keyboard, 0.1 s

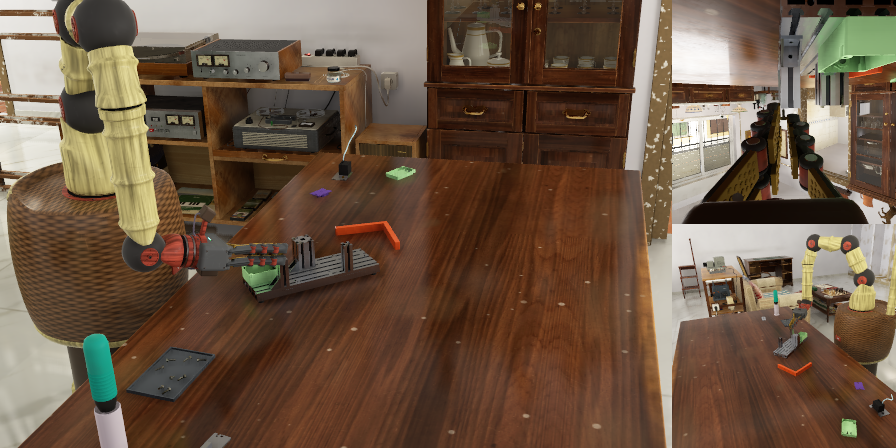R -153 701 1511, 86 26 45, -47 2 88, 6. Base. Camera 809, -2 39 92, 100 4 0

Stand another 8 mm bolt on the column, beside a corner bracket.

> f2 x2
